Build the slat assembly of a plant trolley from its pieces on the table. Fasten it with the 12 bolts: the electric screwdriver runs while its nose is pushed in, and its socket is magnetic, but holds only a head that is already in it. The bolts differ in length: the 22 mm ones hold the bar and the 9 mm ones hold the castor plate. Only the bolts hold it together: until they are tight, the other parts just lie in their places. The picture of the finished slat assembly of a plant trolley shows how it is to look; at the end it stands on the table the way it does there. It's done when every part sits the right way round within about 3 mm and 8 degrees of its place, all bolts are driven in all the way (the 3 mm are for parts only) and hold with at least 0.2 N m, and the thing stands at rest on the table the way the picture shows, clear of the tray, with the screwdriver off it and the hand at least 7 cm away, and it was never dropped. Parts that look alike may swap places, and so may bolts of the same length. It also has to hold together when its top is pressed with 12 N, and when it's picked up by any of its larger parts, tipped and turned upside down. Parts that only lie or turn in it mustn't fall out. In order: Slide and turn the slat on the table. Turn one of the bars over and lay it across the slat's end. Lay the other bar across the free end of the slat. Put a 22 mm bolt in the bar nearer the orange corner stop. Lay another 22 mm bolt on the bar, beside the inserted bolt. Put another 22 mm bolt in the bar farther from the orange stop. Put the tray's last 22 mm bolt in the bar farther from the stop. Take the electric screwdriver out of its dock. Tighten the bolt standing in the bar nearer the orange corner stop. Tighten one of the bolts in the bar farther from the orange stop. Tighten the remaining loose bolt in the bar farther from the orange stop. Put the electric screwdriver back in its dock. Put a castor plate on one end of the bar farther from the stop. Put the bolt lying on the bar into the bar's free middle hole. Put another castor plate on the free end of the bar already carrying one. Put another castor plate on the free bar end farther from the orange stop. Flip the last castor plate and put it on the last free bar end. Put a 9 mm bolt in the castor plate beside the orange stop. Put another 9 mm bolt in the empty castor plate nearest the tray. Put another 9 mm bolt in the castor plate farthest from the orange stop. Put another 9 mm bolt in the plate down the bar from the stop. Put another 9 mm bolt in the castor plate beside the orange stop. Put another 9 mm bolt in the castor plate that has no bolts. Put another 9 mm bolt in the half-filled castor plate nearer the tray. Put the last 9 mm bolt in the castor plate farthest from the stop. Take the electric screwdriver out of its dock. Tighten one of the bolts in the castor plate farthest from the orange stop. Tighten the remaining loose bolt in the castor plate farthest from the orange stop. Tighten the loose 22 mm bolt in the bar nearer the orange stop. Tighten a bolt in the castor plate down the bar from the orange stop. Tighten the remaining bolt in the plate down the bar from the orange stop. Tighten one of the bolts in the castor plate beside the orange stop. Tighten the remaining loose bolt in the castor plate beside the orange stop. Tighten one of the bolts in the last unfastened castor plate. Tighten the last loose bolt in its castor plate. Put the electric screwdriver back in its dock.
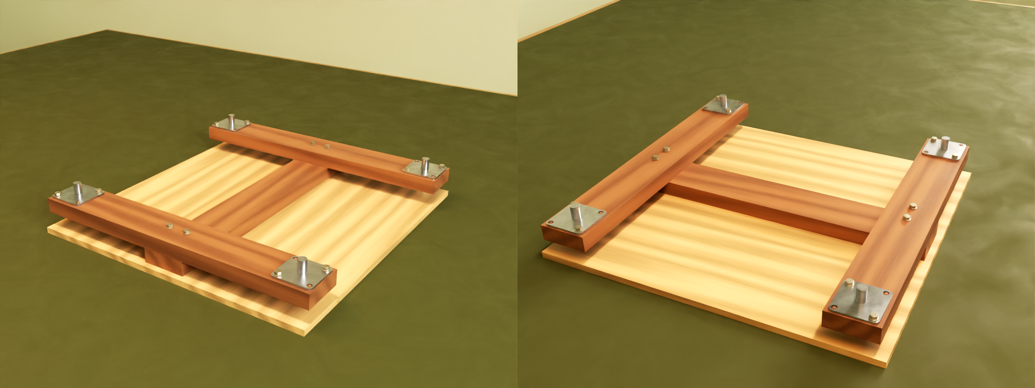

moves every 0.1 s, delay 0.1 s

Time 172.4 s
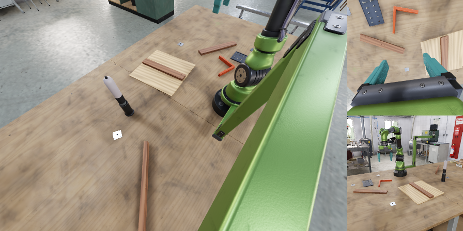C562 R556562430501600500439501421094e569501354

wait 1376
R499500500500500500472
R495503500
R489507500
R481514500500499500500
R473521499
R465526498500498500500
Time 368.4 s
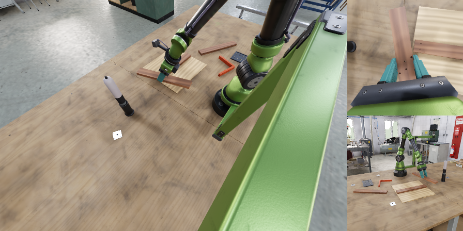C562 R483611370460590519539498592043e552501338

R494509533501515502500e473510499
R495511529501513501500
R497512522501509501500
R499513515500506501500e484508507
R499511508500503501500
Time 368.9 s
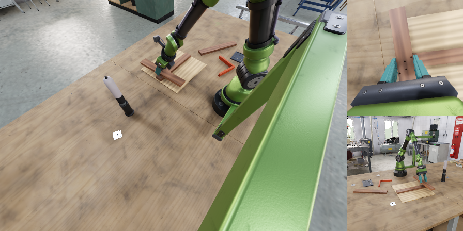C562 R480617387464589530562498579043e539506339

R500508503
hold
hold
hold
hold
hold
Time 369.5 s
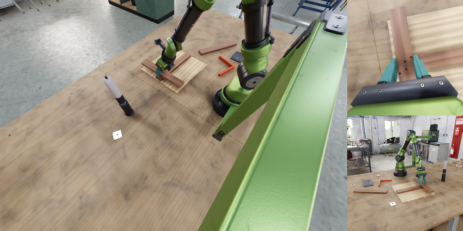C562 R480621389464588531564499577043e536508341

hold
hold
R500500500
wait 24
R499500499
R498500497
R497500496
R496500496499501500500
R496501496
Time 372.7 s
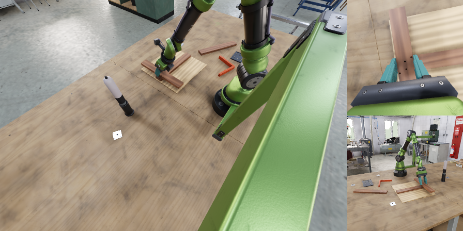C562 R479621388465588531564499577043e535508340

R498503498
R499503499e495503496
R500502499
R500502499
R500502500
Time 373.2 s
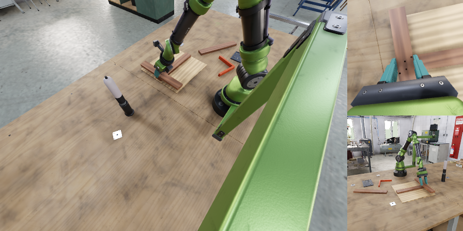C562 R478622387465588531565499576043e533509338

R500502500
R500502499
R500503499
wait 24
R500502499
R500500499
R501498499500500499500
hold
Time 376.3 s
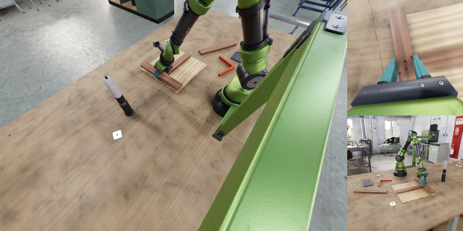C562 R478622387465588531565499576043e533509339

hold
R499500501
R499501500
R500502500
R500502500
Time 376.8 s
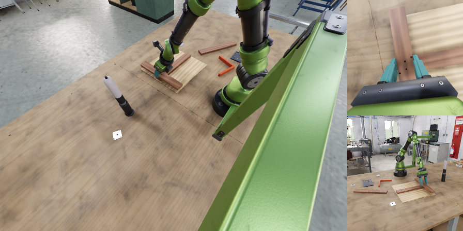C562 R478622387465589531565499576043e533509337

R501502501
R501503501
hold
hold
hold
